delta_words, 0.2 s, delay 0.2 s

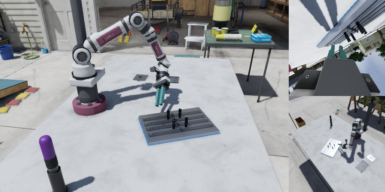R 56 531 939, -16 50 -85, 72 -53 -45, 14. Camera 1355, -1 46 89, 100 3 0

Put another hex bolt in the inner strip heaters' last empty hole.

R right 49 up 7 away 68 tipaway 9 cw 11 tipright 29
